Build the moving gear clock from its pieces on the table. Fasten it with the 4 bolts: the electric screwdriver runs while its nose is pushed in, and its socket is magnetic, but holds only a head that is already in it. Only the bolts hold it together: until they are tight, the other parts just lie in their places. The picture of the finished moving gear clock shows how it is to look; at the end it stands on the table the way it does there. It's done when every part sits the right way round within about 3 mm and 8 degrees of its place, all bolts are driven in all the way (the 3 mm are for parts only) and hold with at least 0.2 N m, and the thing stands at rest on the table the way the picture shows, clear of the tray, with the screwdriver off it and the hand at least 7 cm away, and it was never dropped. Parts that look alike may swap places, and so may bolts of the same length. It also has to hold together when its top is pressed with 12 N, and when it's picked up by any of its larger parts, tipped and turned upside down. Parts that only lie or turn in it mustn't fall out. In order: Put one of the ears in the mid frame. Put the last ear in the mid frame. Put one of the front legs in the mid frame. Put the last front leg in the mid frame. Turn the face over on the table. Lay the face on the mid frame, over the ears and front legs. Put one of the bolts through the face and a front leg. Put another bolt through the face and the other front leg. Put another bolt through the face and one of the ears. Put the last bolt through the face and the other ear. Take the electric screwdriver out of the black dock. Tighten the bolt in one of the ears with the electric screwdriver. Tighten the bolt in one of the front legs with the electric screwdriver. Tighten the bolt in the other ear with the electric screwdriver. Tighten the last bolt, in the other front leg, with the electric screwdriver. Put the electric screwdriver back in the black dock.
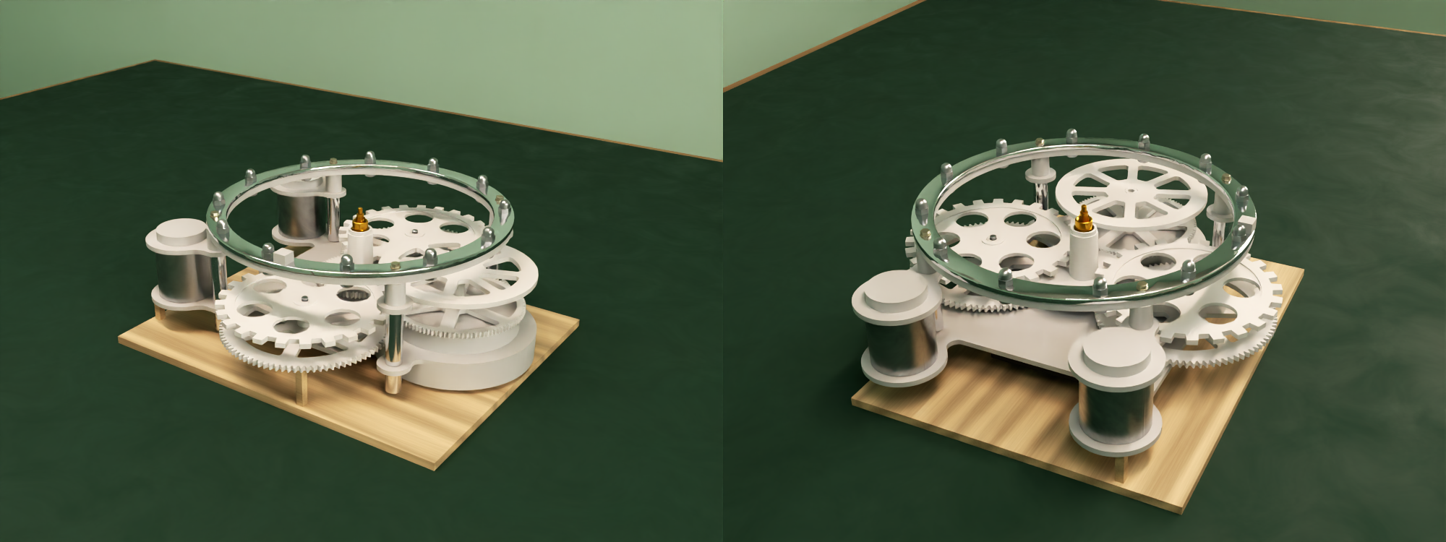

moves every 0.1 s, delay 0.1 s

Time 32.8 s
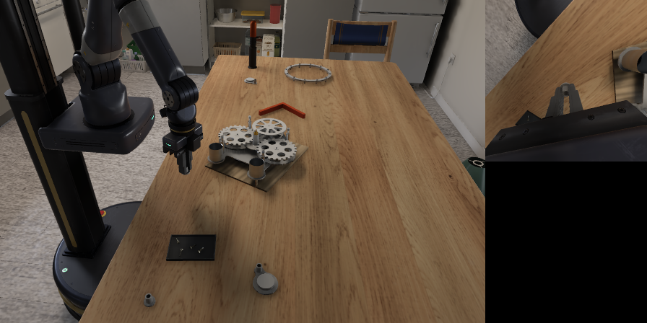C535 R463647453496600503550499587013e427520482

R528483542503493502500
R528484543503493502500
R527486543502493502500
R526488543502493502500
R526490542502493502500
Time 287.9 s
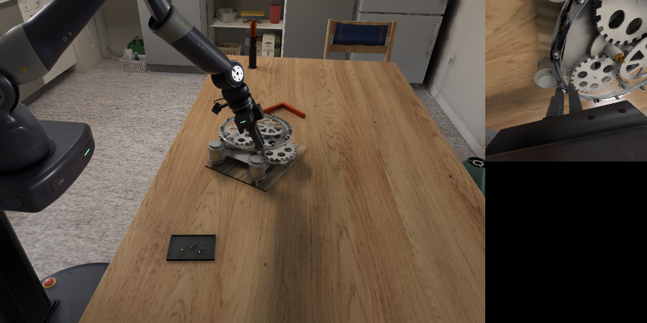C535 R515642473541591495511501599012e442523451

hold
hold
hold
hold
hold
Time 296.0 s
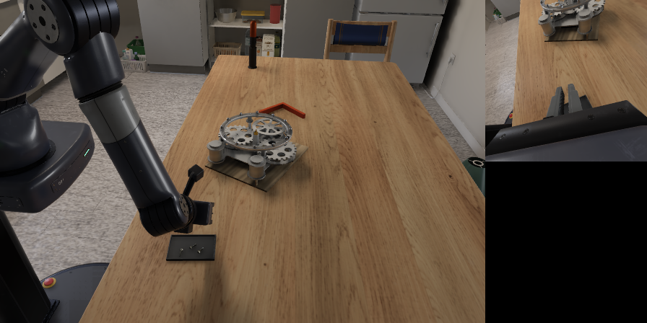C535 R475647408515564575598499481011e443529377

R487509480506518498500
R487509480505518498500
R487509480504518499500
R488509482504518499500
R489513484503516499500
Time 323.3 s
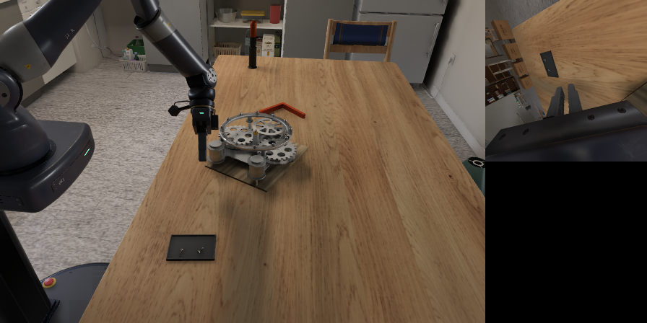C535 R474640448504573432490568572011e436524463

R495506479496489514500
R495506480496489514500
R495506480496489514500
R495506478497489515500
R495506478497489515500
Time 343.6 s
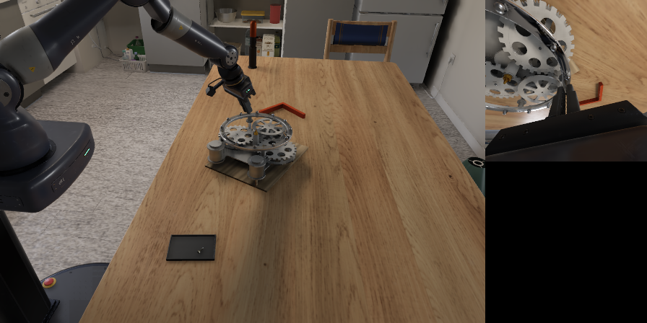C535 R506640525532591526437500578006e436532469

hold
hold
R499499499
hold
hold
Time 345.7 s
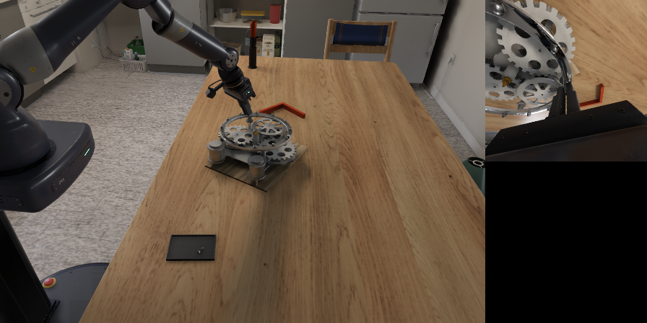C535 R506642525532591526437500578006e437533469

R500499499500500500506
hold
hold
hold
hold
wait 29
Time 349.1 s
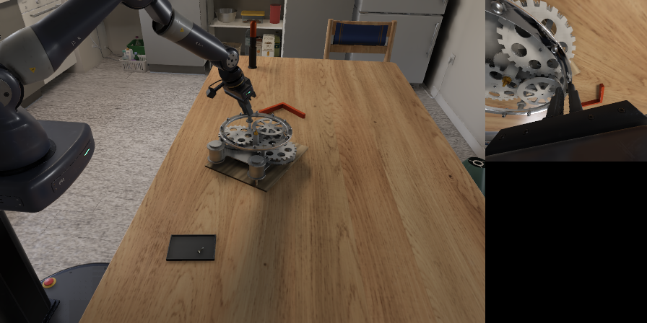C535 R506642525532591526437500578012e437533469

hold
hold
hold
hold
hold
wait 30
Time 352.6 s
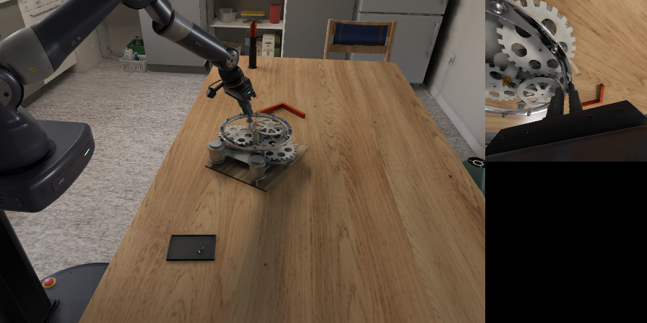C535 R506642525532591526437500578012e437533469

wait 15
R499497499
R498489498
R498481496501502501503
R495481488501506504503
R493486480501510506496
R492491474502512508500
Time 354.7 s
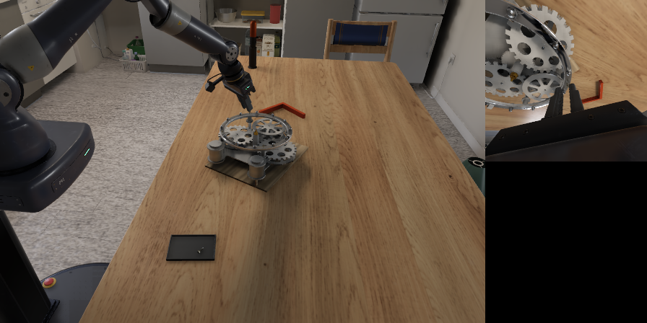C535 R505636523531592525440498580015e435528467

R491494471502514510500
R490496469502515511500
R490497469502516511500
R490497470502515510500
R491497470502515510500
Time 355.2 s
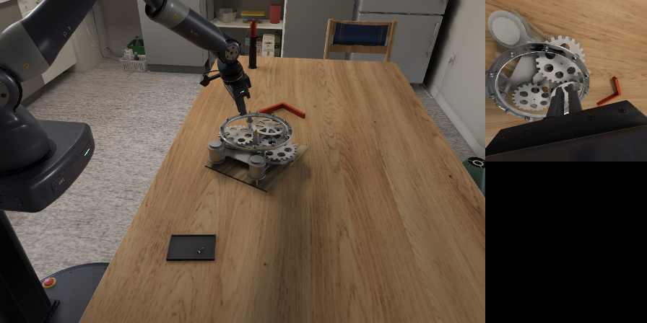C535 R501633508520596521465486593011e436521459

R490498470502515510500
R490498470503515510500
R490499470503515510500
R491501470502515510500
R491502471502515510500
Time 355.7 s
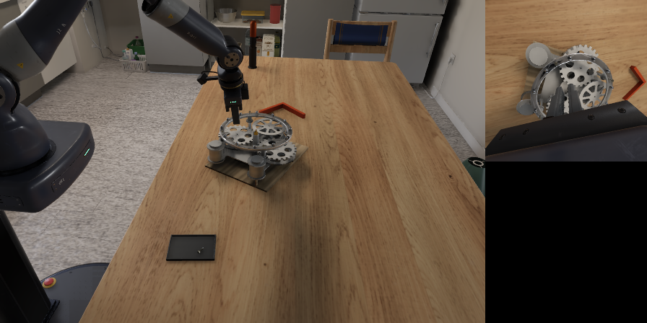C535 R496632492508597522496478598011e437516451

R490503471503515510500
R490504472504515510500
R490504471504515510500
R491505471504514509500
R492506470504515509500
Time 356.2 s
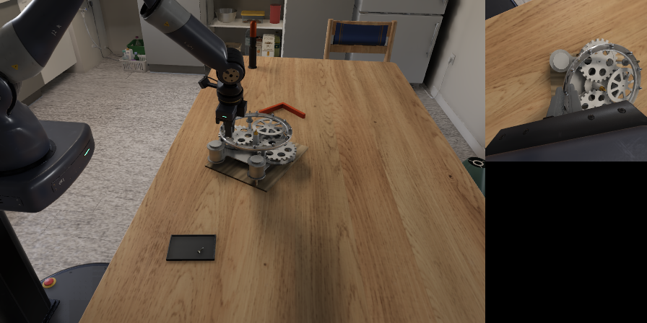C535 R491634476496596527528475593011e440515441

R492507470505516509500
R492507471505515508500
R491508470505515508500
R492507470506515508500
R493507470506515507500
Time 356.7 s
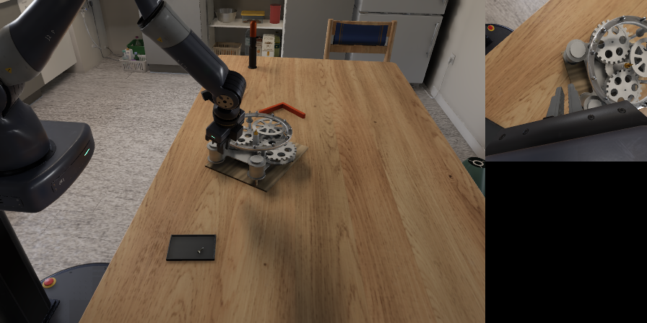C535 R487638460490592537558475578011e444516430

R493507470506515507500
R491506470506515507500
R491506470507516507500
R492506471507516506500
R493506471507516506500
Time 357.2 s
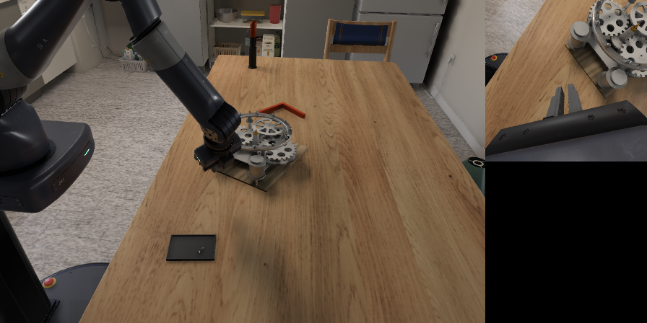C535 R484642444490585551581477554011e447519415

R492506471507516506500
R492506470507516505500
R492506469507516505500
R492507470507515505500
R492507471507515504500
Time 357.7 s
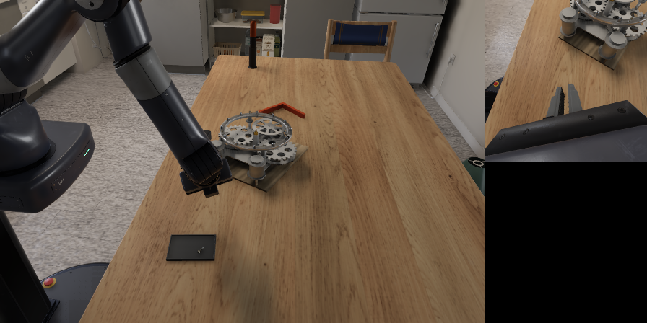C535 R480646428499577564595481524011e448523398

R492506471508516504500
R492506471508516504500
R492507470508517503500
R492507470507516503500
R493506470507516503500
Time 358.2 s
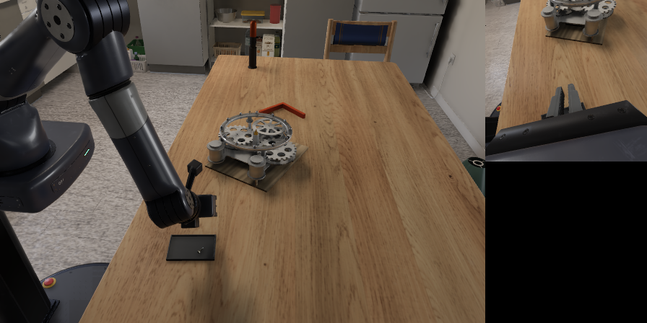C535 R477650412515567573599488491011e445530380

R493506470508516502500
R492506470508516502500
R491506470507517502500
R492507472506516501500
R493511476506514501500
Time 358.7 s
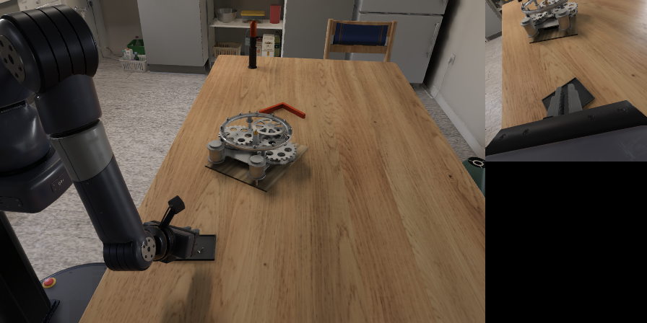C535 R473653395535558574592496460011e438537363

R495514482505510500500
R497517490502506500500
R498518496
R500511500
R500503500500500500500
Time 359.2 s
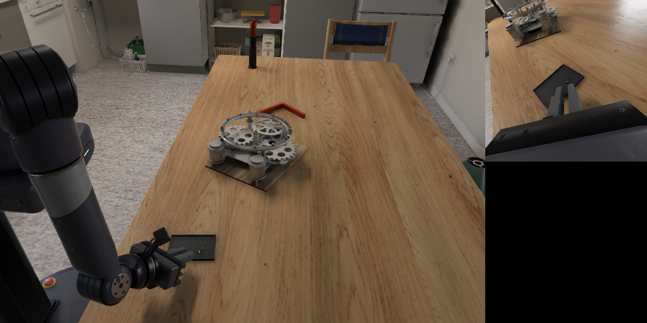C535 R471661387546553571584500445011e434547354

hold
hold
hold
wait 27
R501500503
R506500509500499500500
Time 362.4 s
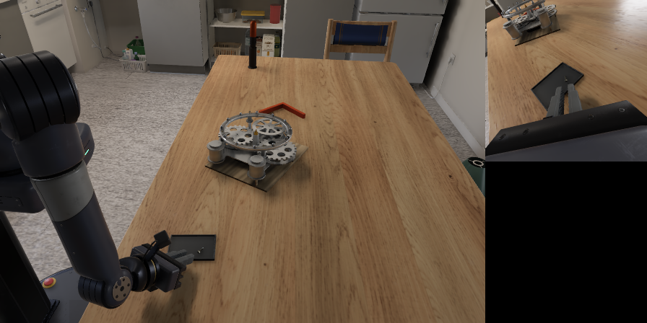C535 R471662387546553571584500445011e435548354

R510501514500498500500
R511501516500498500500
R509502514500498500500
R506504510
R503504506
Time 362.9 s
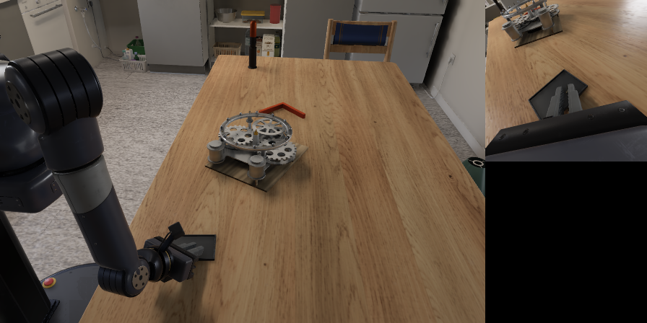C535 R476663394544553573586501448011e440549359

hold
hold
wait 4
R500500501
R500501501
R500501502
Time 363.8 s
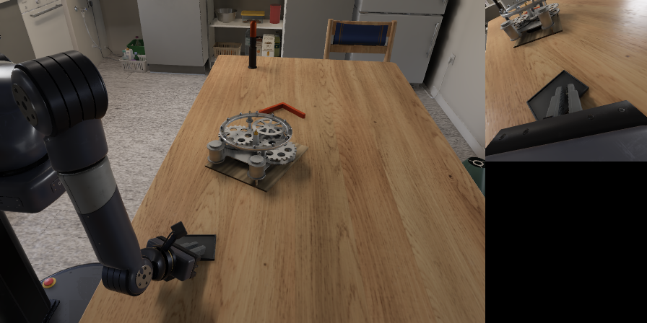C535 R477664395544553573585501448011e441550360

R500501502
R500502502
hold
R500501501
R500501501
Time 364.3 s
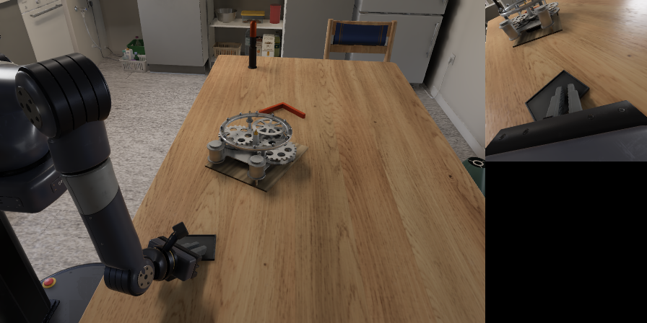C535 R477665396544553573586501448011e442551361

R499501501
R499501501
hold
R499500500
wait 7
R500500500500500500489
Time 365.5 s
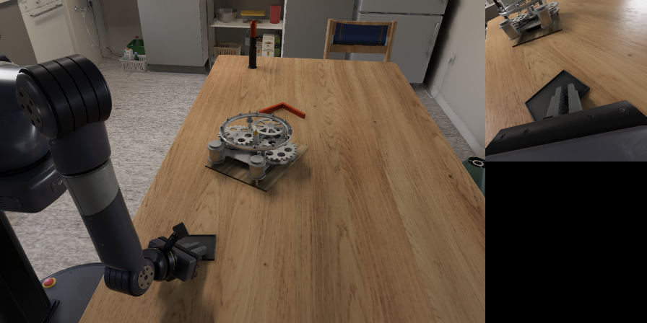C535 R477666396544553573586501448011e442551361

hold
hold
hold
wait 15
R499494501
R500483502
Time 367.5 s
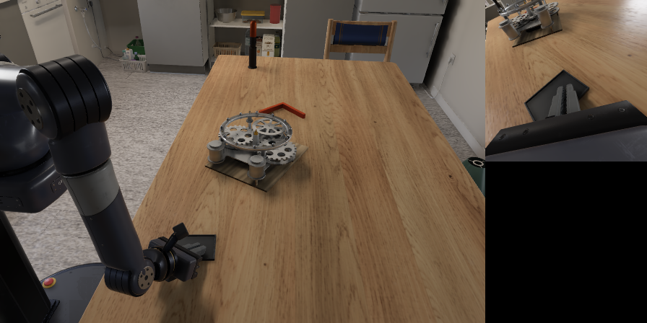C535 R477666396544553573585501448006e442551361

R502475505499497499500
R504474508498494498500
R508478514496490498500
R512484521494486497500
R514488524493484496500
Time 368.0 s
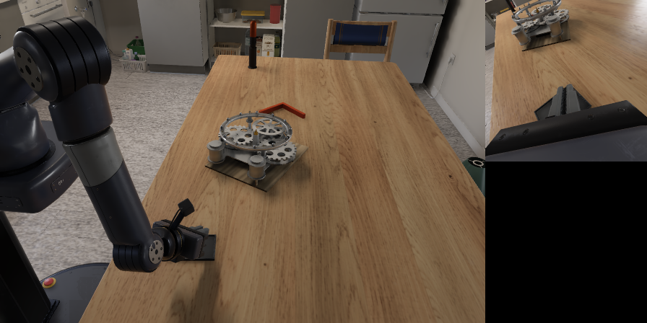C535 R480654401537556575591496458006e442540366

R515488524493484496500
R514488524493484496500
R514489524492484496500
R514490525492483495500
R515489525492483495500
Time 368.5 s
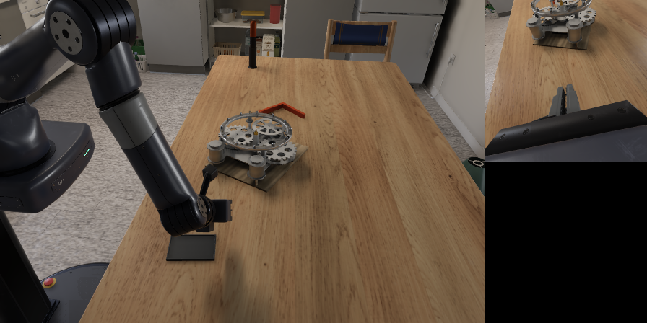C535 R488648414518564574598485490006e448533382

R514489525492484495500
R514489524492485495500
R514488525492484494500
R514488526492484494500
R514488525492485493500
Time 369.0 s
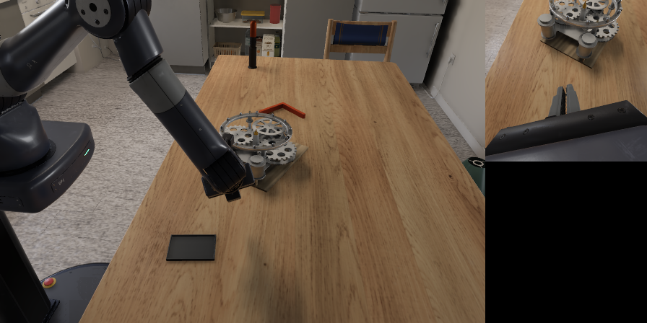C535 R496643428503574567594476523006e451528397

R514489525492485493500
R513490526492485493500
R514490526492485493500
R514491526492485492500
R515491527492485491500
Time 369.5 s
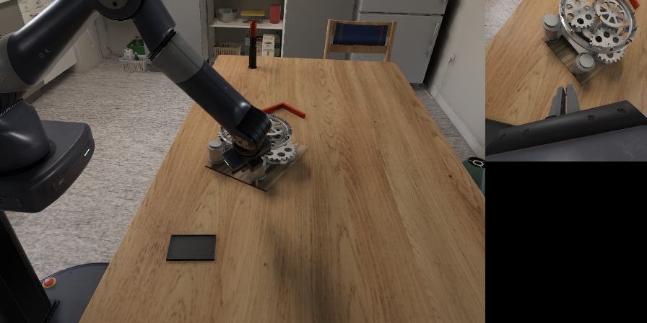C535 R504638442495584555580470553006e451525411

R514491527493485491500
R513492526493486492500
R514493527493486491500
R513495526493486490500
R513495526493486490500
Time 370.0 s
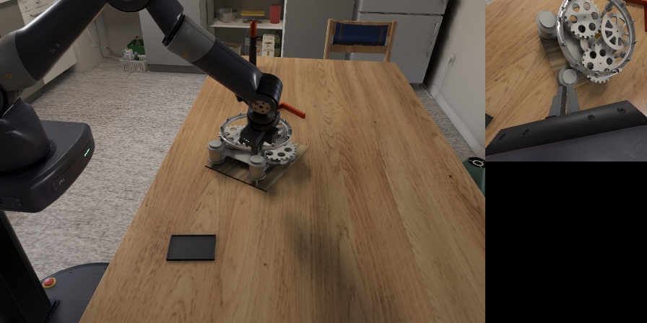C535 R512634457497591541556467576006e451524424

R512494525493486491500
R512495525493486490500
R513496525493486489500
R513497525493486490500
R513497526494486490500
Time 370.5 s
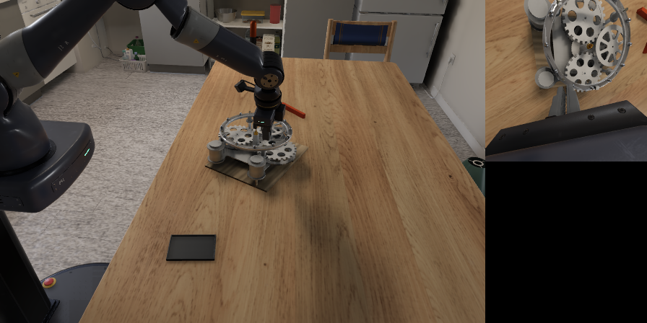C535 R520632471505596529527471592006e450526436

R513498526494486489500
R514497526493486489500
R513497525494486490500
R513497525494486489500
R514497525494486489500
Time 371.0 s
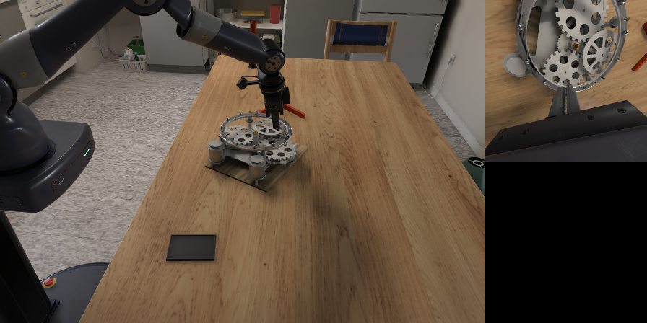C535 R527631486517596520496480598006e449531446

R513497526494486489500
R513498526494487489500
R514497527495486488500
R512501524495488489500
R509506520496490491500
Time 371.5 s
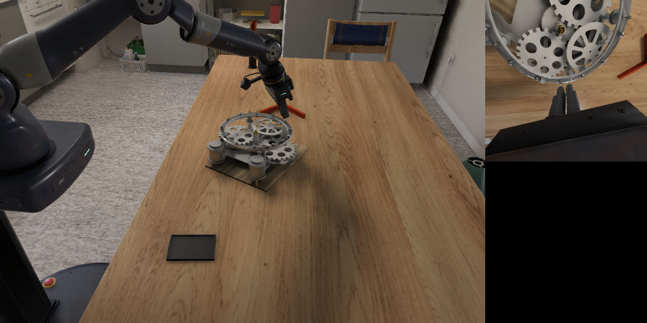C535 R535631501532593516467495594006e448537455

R505511512498493494500
R501515504
R500513500500499499500
hold
R499500499
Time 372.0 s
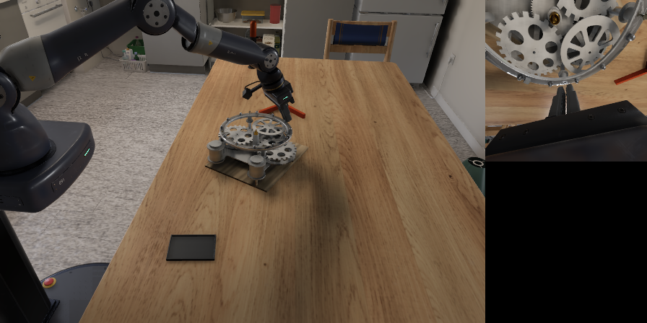C535 R537637506538591516459500591006e449544459

hold
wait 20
R498500499
R498503499
R498504499
R499503499
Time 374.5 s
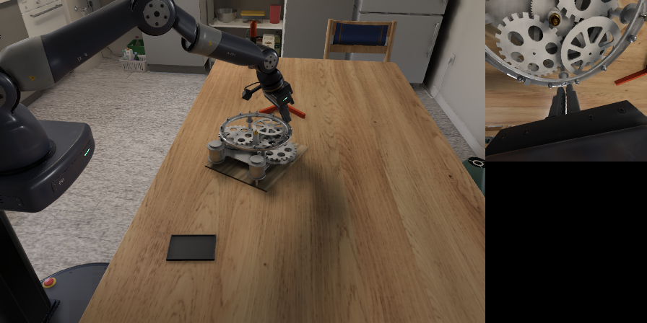C535 R537638506538591516459500591006e449545459

R499502499
hold
R499500499
R499500499
R500501499
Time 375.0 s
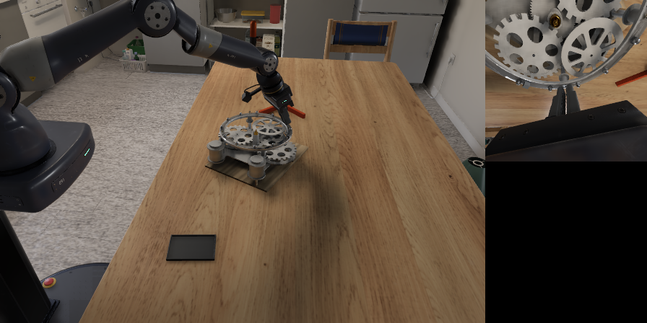C535 R537640506538591516459500591006e449545459

hold
R499500499
R498500499
R499501499
hold
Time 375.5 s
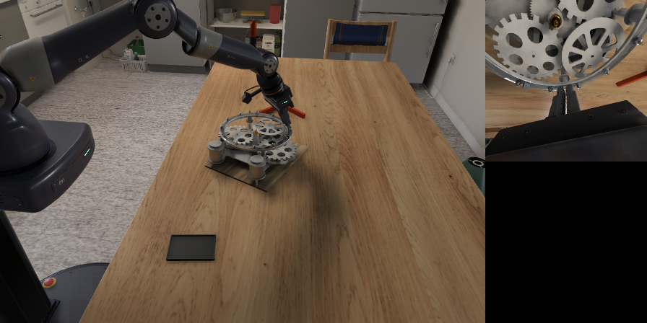C535 R537640505538591516459500591006e449546459

R499500499
R499500500
R499501500
R500501499
R500500498
